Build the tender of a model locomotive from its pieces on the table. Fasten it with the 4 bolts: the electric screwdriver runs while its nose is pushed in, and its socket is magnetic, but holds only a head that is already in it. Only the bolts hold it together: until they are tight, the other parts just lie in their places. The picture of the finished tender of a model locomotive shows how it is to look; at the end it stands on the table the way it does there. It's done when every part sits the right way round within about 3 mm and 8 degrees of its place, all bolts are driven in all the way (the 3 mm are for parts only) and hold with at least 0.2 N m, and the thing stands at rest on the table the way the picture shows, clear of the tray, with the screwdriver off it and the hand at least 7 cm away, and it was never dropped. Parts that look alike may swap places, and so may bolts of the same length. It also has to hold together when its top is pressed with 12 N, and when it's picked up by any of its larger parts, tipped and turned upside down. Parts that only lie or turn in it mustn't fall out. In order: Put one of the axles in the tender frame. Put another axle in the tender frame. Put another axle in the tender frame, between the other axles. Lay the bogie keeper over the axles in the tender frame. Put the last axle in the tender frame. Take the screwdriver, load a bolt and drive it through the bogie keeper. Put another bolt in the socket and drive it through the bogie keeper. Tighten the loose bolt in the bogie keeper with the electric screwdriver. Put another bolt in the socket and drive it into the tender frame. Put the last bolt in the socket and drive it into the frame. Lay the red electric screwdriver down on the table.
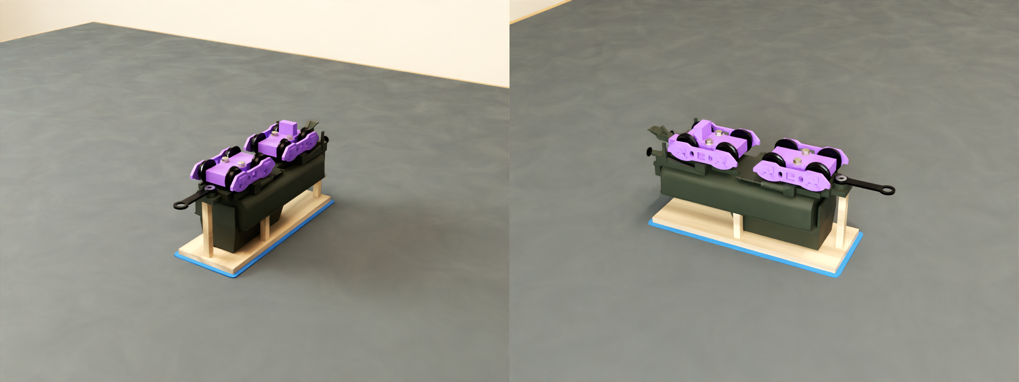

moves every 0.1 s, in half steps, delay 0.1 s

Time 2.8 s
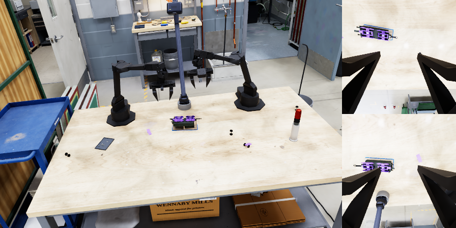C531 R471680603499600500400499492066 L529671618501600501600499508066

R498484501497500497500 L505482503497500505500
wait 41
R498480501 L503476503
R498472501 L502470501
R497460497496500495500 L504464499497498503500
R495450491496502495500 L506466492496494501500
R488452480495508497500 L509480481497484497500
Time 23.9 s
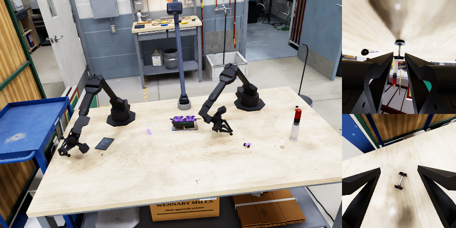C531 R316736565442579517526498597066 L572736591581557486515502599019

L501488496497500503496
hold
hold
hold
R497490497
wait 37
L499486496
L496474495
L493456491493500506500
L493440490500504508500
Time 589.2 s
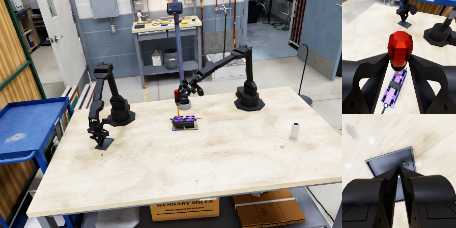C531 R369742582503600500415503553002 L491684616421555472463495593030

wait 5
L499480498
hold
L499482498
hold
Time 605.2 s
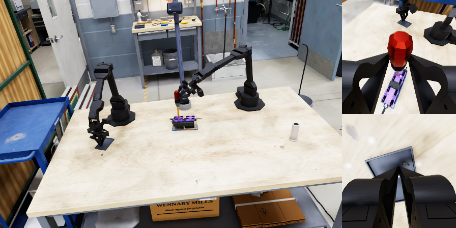C531 R369742582503600500415503553002 L491686616422555472464496593030

hold
hold
hold
hold
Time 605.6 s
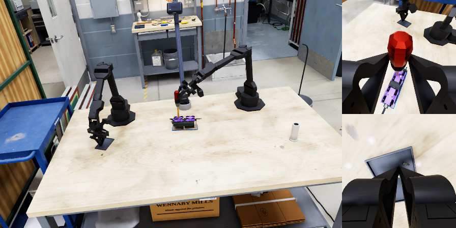C531 R369742582503600500415503553002 L491686616422555472464496593030

hold
hold
hold
hold
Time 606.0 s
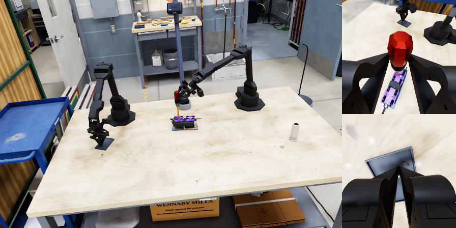C531 R369742582503600500415503553002 L491686616422555472464496593030

hold
hold
hold
L506520498
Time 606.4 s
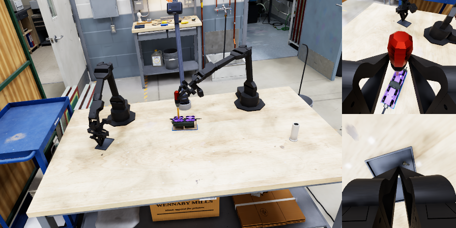C531 R369742582503600500415503553002 L491686616422555472464496593030

hold
hold
hold
hold
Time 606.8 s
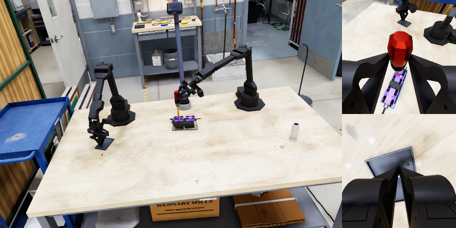C531 R369742582503600500415503553002 L491686616422555472464496593030

hold
hold
hold
hold
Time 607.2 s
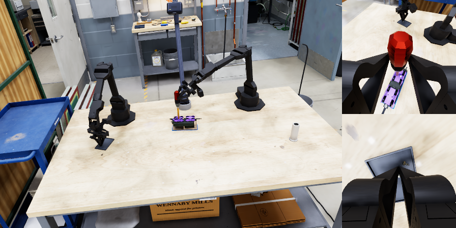C531 R369742582503600500415503553002 L491686616422556472464496593030

hold
hold
hold
hold
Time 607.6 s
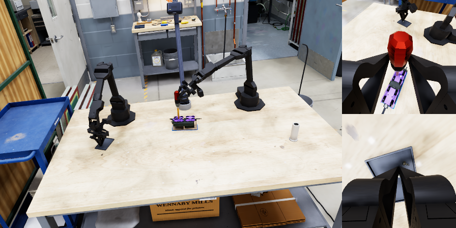C531 R369742582503600500415503553002 L491686616422556472464496593030

L505520496
hold
hold
L505520496
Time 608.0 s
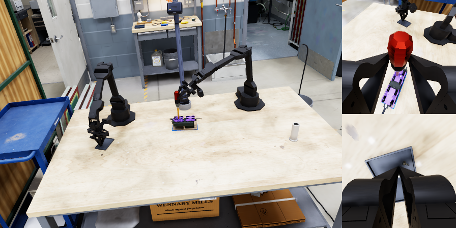C531 R369742582503600500415503553002 L491686616422556472464496593030

hold
hold
L505520496
L504520499500502494500
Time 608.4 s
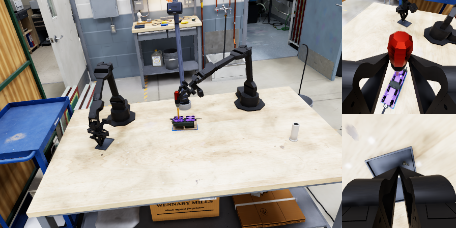C531 R369742582503600500415503553002 L491686616422556472464496593030

hold
hold
hold
hold
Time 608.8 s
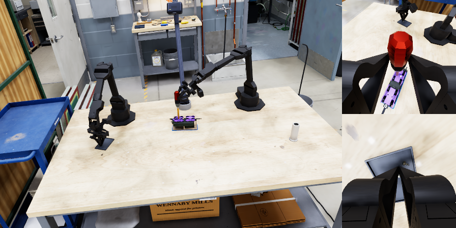C531 R369742582503600500415503553002 L491686616422556472464496593030

hold
hold
hold
hold
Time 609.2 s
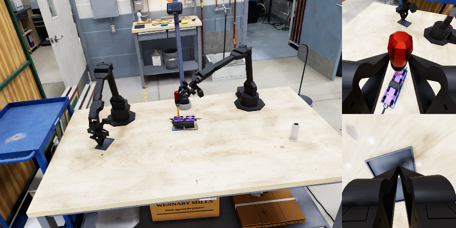C531 R369742582503600500415503553002 L491686616422556472464496593030

hold
hold
hold
hold
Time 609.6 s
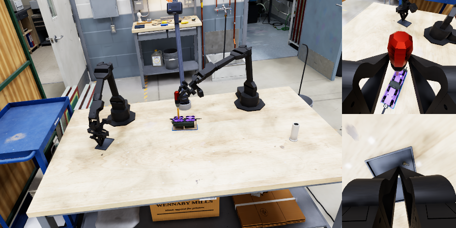C531 R369742582503600500415503553002 L491686616422556472464496593030

hold
hold
hold
hold
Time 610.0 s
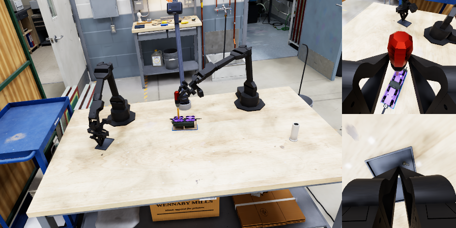C531 R369742582503600500415503553002 L491686616422556472464496593030

hold
hold
hold
hold
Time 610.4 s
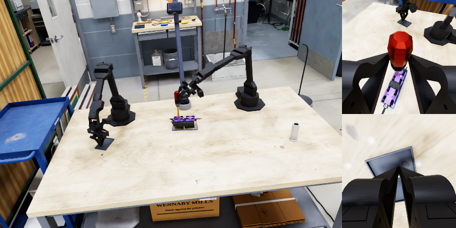C531 R369742582503600500415503553002 L491686616422556472464496593030

hold
hold
hold
hold
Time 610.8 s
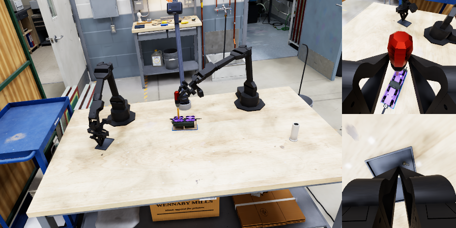C531 R369742582503600500415503553002 L491686616422556472464496593030

hold
hold
hold
hold
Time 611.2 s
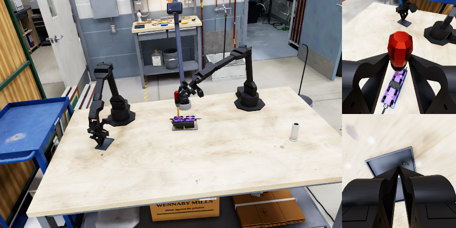C531 R369742582503600500415503553002 L491686616422556472464496593030

hold
hold
hold
hold
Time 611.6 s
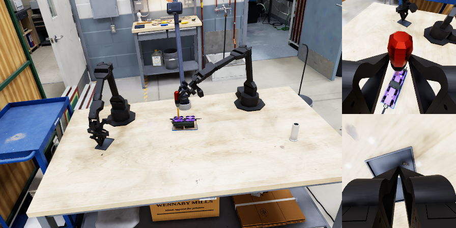C531 R369742582503600500415503553002 L491686616422556472464496593030

hold
hold
hold
hold
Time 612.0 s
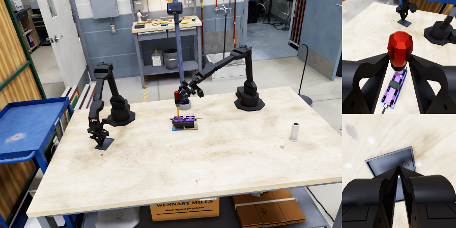C531 R369742582503600500415503553002 L491686616422556472464496593030

hold
hold
hold
hold
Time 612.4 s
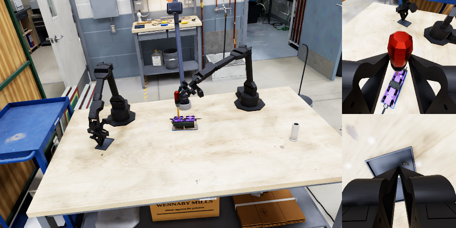C531 R369742582503600500415503553002 L491686616422556472464496593030

hold
hold
hold
hold
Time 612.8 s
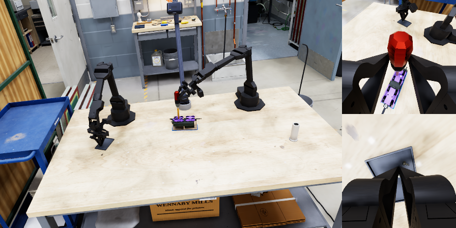C531 R369742582503600500415503553002 L491686616422556472464496593030

hold
hold
hold
hold
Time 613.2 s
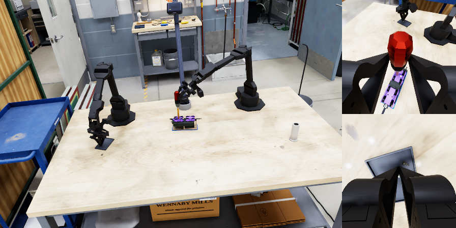C531 R369742582503600500415503553002 L491686616422556472464496593030

hold
hold
hold
hold
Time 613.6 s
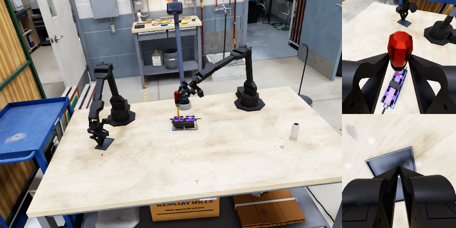C531 R369742582503600500415503553002 L491686616422556472464496593030

hold
hold
hold
hold
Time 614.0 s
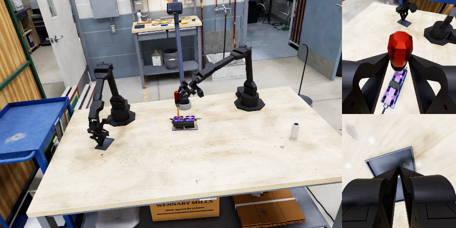C531 R369742582503600500415503553002 L491686616422556472464496593030

hold
hold
hold
hold
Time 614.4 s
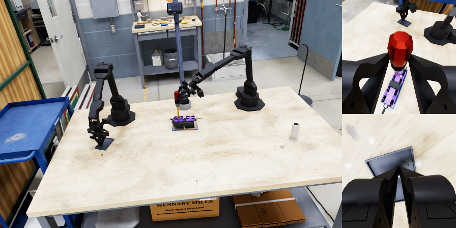C531 R369742582503600500415503553002 L491686616422556472464496593030

hold
hold
hold
L503510497499502496500
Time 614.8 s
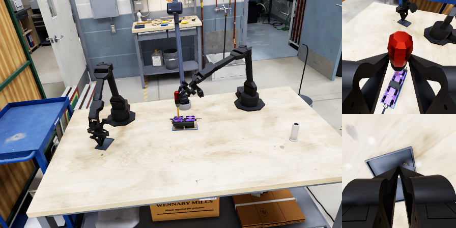C531 R369742582503600500415503553002 L491686616422556472464496593030

L501480496497500503500
L500452494494498508500
L500432494493498512500
L501420496492498515500
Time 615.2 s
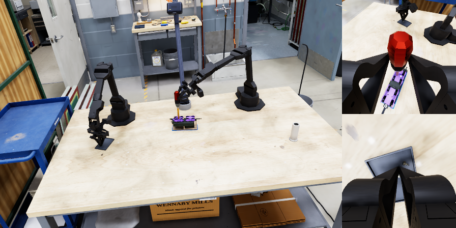C531 R369742582503600500415503553002 L491686616422556472463495593030

L502418501490500515500
L504412505
L505408511492502515500
L507402517
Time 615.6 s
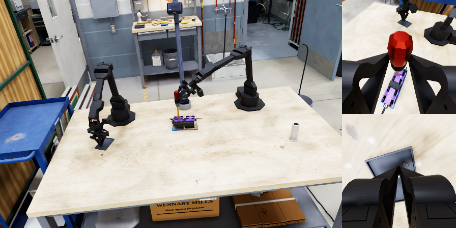C531 R369742582503600500415503553002 L491685616422556472463495593030

L507398523494500514500
L505408526
L507422525495498512500
L508436521495500512500
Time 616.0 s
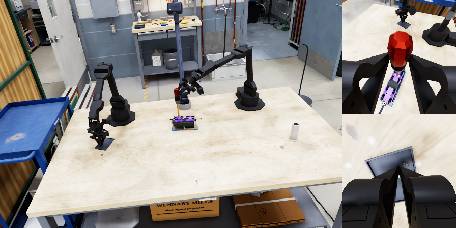C531 R369742582503600500415503553002 L491682619422556472463495593030

L506450515496500509500
L505460509
L504460507496500507500
hold
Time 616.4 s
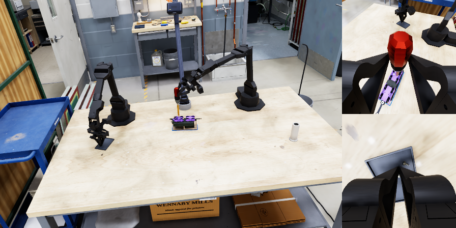C531 R369742582503600500415503553002 L491682620422556472463495593030

hold
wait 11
L502458506
hold
hold
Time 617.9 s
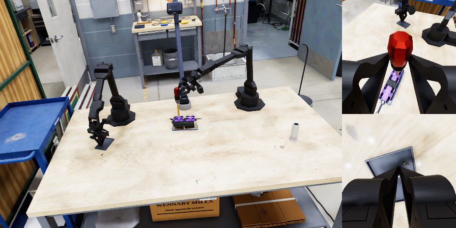C531 R369742582503600500415503553002 L491682620422556472463495593030

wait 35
L501462504
L499466504
L500472506
L500478506
L500480506
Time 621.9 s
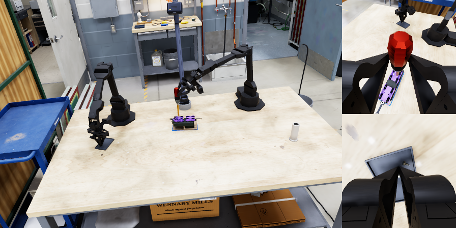C531 R369742582503600500415503553002 L491682620422556472463495593030

hold
hold
hold
hold
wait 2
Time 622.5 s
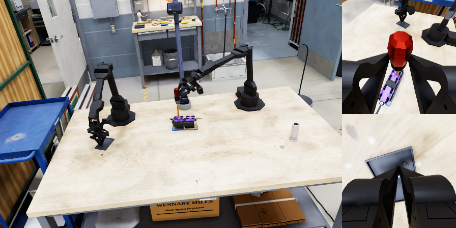C531 R369742582503600500415503553002 L491683620422555472463495593030

hold
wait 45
L502470501
L504472499
L506474498
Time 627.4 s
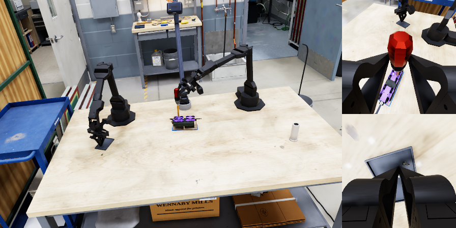C531 R369742582503600500415503553002 L491683620422556472463495593030

L505474496
L505474496
L505474496
L505476496
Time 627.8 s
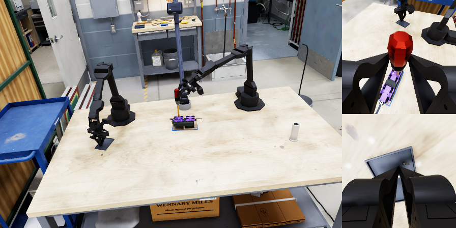C531 R369742582503600500415503553002 L491684620422556472464495593030

hold
L506478498
L506478498
L506480498
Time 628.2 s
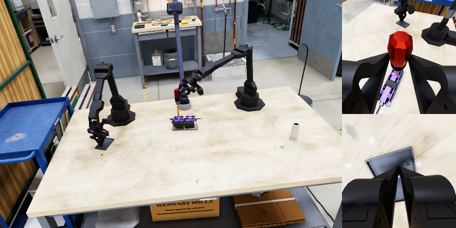C531 R369742582503600500415503553002 L491685620421555472463495593030

hold
hold
hold
hold
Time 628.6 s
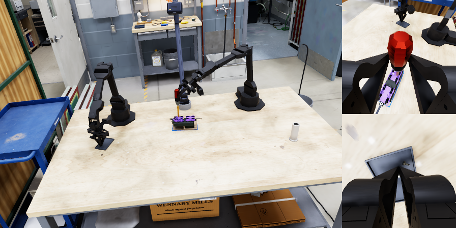C531 R369742582503600500415503553002 L491685620421555472463495593030

hold
hold
hold
hold
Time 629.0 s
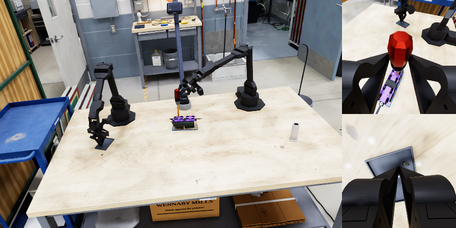C531 R369742582503600500415503553002 L491685620421555472463495593030

hold
hold
hold
hold
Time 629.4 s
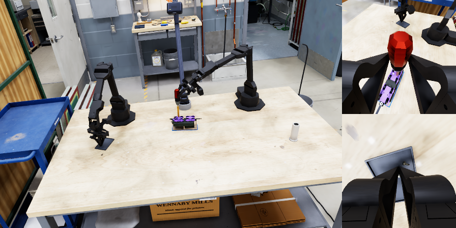C531 R369742582503600500415503553002 L491685620421555472463495593030

hold
hold
hold
hold
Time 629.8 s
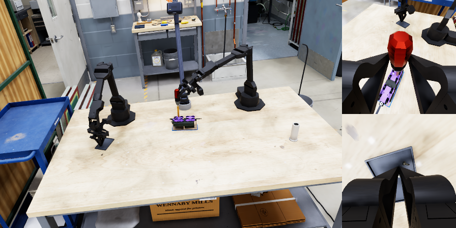C531 R369742582503600500415503553002 L491685620421555472463495593030

hold
hold
hold
hold
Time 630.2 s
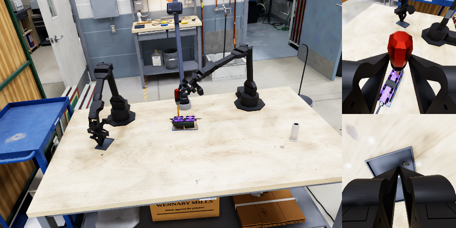C531 R369742582503600500415503553002 L491685620421555472463495593030

hold
hold
hold
hold
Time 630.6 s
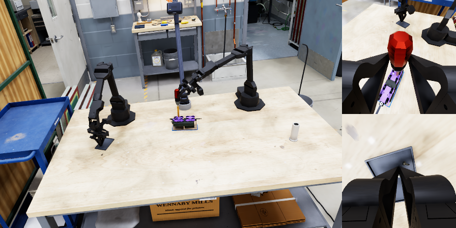C531 R369742582503600500415503553002 L491685620421555472463495593030

hold
hold
hold
hold
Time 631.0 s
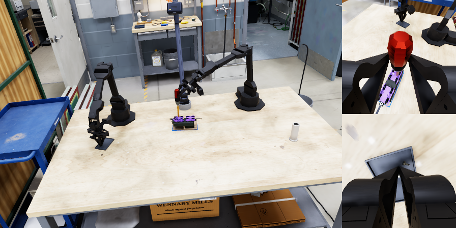C531 R369742582503600500415503553002 L492685620421555472463495593030

hold
hold
hold
hold
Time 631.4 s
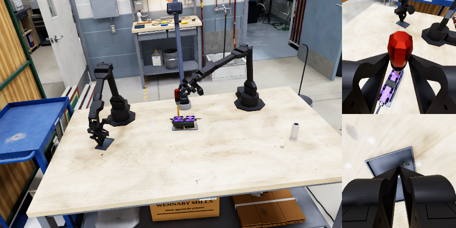C531 R369742582503600500415503553002 L492685620421555472463495593030

hold
hold
hold
hold
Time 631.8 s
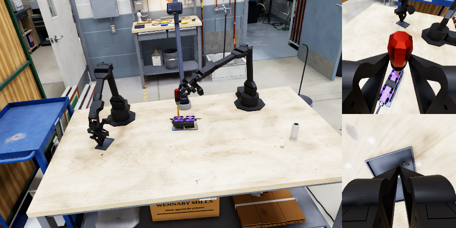C531 R369742582503600500415503553002 L492685620421555472463495593030

hold
hold
hold
hold
